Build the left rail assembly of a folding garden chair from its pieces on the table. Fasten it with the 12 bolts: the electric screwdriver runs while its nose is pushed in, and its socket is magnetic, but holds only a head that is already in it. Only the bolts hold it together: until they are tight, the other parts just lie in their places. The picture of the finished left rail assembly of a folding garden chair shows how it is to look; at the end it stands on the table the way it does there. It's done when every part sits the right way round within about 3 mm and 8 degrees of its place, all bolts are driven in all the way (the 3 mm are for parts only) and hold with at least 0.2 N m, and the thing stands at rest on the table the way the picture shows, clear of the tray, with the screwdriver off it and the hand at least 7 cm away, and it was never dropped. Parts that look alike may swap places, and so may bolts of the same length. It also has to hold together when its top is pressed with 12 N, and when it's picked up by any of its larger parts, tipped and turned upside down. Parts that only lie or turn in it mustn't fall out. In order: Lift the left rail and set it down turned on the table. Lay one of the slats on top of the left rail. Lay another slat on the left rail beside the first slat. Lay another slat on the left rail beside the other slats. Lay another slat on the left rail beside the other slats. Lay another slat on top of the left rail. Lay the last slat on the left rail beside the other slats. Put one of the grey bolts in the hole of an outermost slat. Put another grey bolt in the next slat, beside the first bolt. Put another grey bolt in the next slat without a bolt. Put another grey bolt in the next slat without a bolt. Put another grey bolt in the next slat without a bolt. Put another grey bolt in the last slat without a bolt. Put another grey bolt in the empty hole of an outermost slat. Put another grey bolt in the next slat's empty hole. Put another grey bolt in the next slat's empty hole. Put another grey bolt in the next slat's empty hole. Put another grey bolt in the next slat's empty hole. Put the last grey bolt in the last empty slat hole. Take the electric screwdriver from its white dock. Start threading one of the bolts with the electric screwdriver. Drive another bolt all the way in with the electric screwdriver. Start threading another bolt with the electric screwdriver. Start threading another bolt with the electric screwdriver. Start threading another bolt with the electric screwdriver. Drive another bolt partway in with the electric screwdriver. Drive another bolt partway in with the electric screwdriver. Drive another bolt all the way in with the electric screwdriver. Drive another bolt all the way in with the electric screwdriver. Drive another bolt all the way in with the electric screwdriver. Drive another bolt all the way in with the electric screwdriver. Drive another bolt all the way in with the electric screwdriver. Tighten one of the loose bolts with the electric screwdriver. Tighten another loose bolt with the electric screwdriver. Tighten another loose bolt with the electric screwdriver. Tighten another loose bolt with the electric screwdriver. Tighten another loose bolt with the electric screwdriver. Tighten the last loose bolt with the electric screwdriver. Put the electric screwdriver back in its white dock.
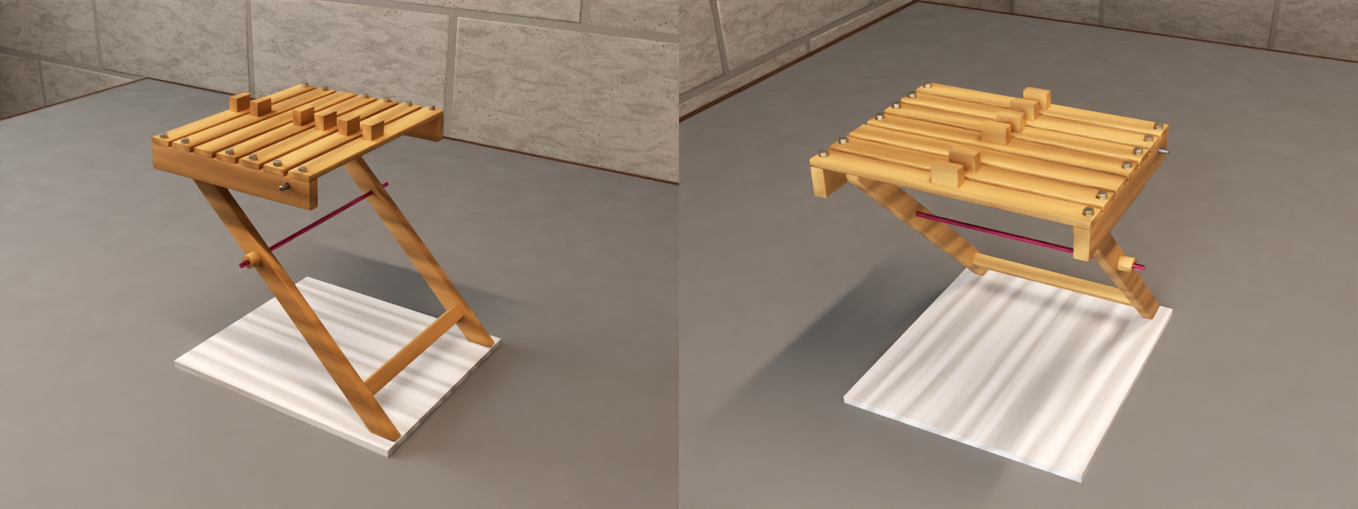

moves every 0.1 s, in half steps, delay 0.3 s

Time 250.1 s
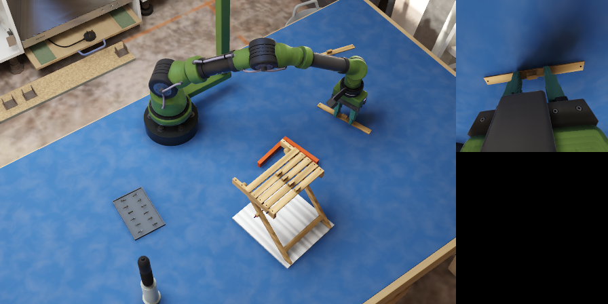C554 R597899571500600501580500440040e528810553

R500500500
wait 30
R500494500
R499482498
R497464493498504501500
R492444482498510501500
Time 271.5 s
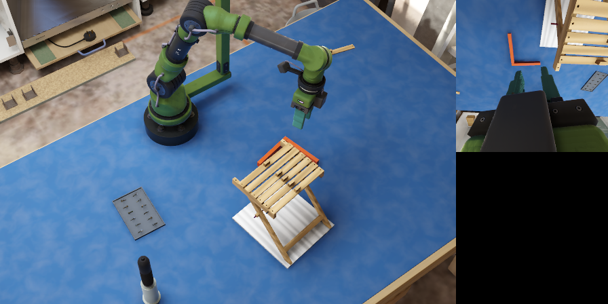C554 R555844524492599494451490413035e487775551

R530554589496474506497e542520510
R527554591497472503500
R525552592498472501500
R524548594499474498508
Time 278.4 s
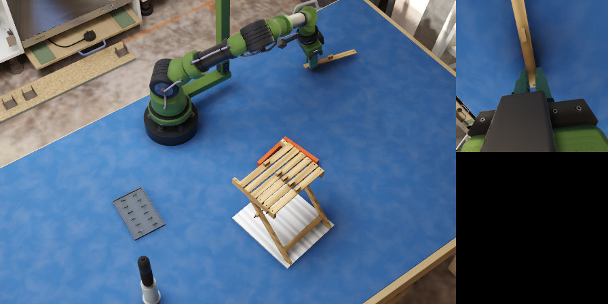C554 R574894621519598508536501407017e524802562

R499530492
R498522501
R498512501
R500504500
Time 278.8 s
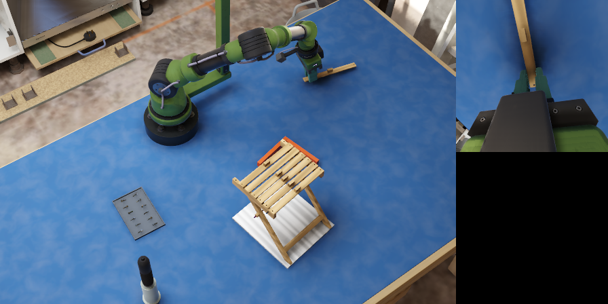C554 R573898611519598508536501407017e522801554

hold
hold
hold
R500500500500500500515
hold
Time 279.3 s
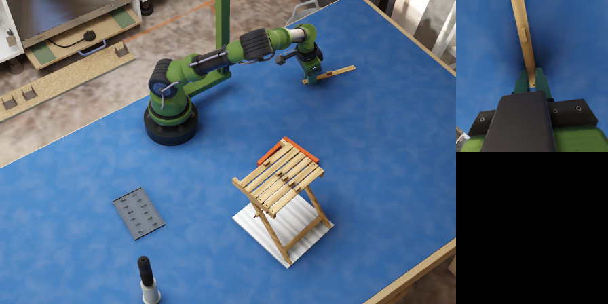C554 R573900611519598508536500407017e523802554

hold
hold
hold
hold
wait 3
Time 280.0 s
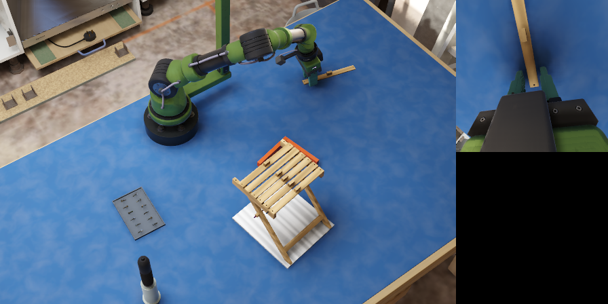C554 R573900611519598508536500407032e523802554

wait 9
R500492500
R500480500500500500505
R510462502502514499500
R523446507504532500500
R529450511506548504500
R531466511506560508508
R529482507507568510500e514514527
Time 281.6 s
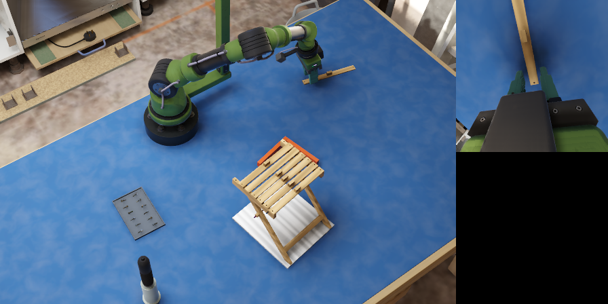C554 R574895611520598508533501405032e521800554

R524496505506568513503
R519500503506568515500
R518498501506568515500
R520492500507568512500
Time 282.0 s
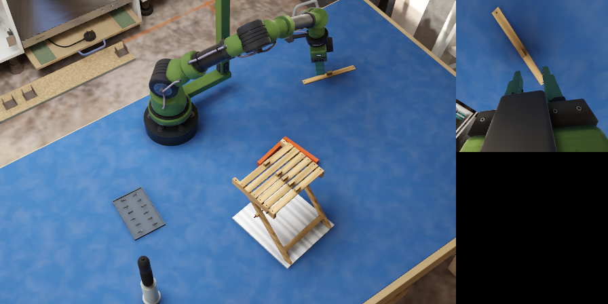C554 R580887613517598504491506401040e522800559

R521486504507568510500
R519484509502568510500e512518523
R516488513500566509504
R513504514499556507500
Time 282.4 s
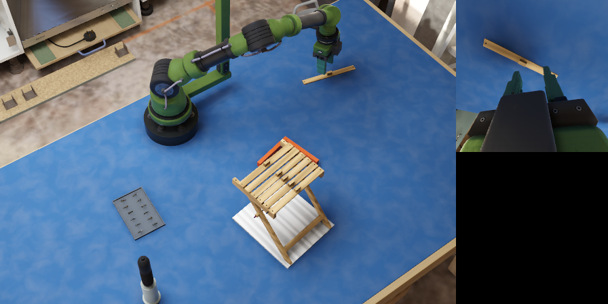C554 R585887614508600503443507418043e525804564

R510526513498542505500
R506536508499524503500e517530508
R502532504500510500497
R500520500500502500500
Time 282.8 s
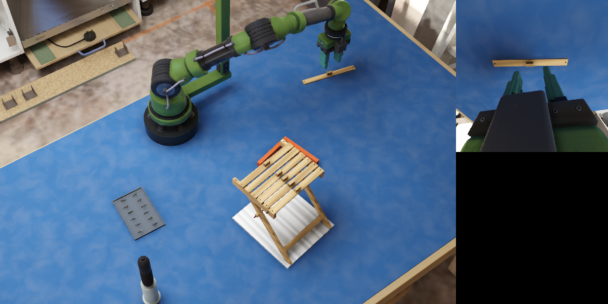C554 R588885616502600501411502454043e527808570

hold
R500502500500498500507
hold
hold
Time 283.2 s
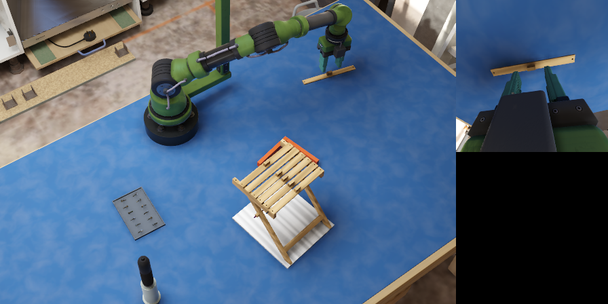C554 R589891617500600501407500464047e530813571

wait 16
R502508499
R503516501
R501522502
R501524502
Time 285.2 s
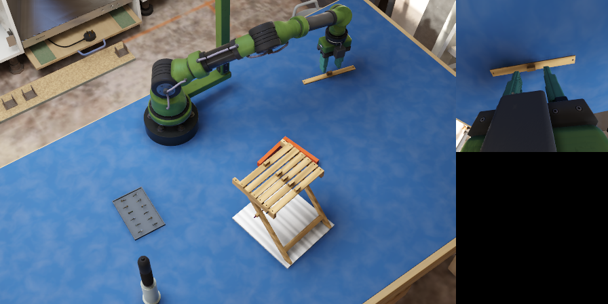C554 R589891617500600501407500463044e530813571

R501522502
R501518502e507512495
R500514500
R500512500
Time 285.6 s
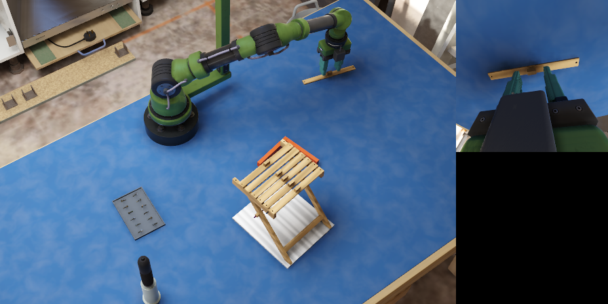C554 R589896617500600501407500464044e531815572

hold
R500502500
R500500500500500500460
R500500500500500500460
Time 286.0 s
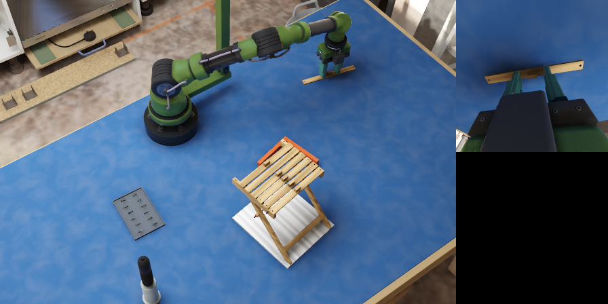C554 R589899618500600501407500464044e532817571

R500500500500500500460
hold
R500500500500500500470
hold
hold
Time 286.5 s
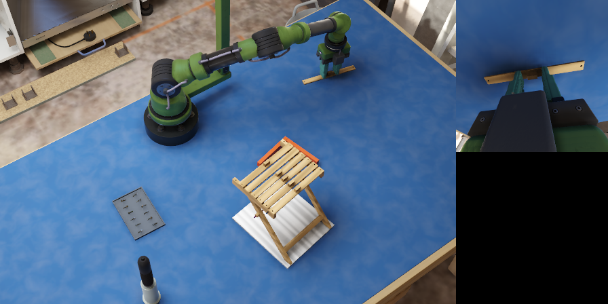C554 R589899618500600501407500464030e532817571

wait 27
R500496500
R500486500
R500472496
R496452482499498503500
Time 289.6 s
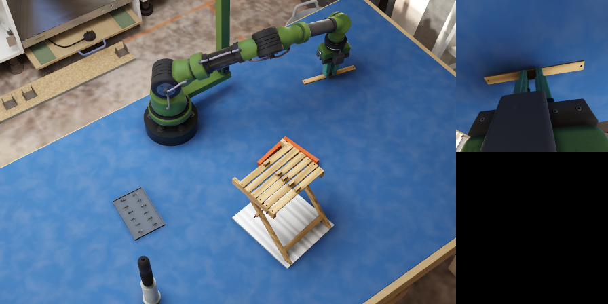C554 R589899618500600501407500464017e532817571

R492438462496496506500
R485440435493492509500
R477450412492490512500
R473454403493490514500
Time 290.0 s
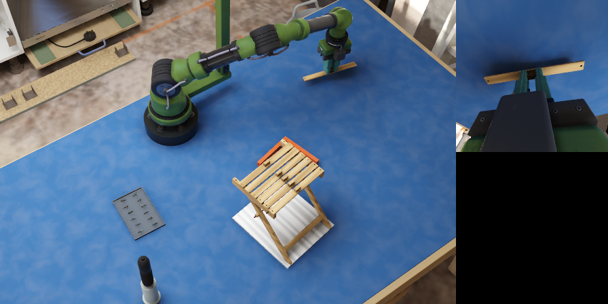C554 R589892615499600500407499463017e530814570

R470456402494490516500e476466449
R466456401496490515500
R462456403500490515500
R459454406504490514500
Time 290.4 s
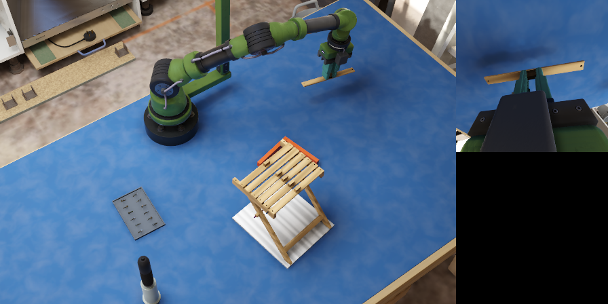C554 R584880597491599495411490456017e526805562

R459452406505492511500
R460450408506494508500
R461448410507494506500
R461444415506496504500e445466463
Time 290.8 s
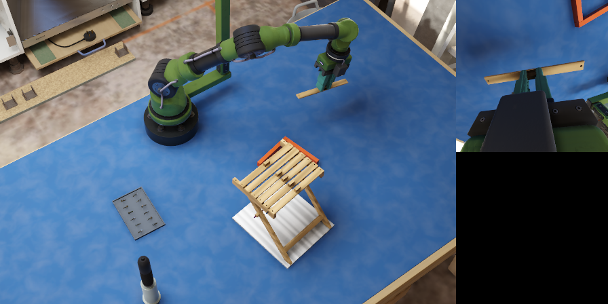C554 R576871576482598495415482450017e518797551

R462440418506498499500
R462438418507500495500
R460436419506502493500
R459438420505502491500
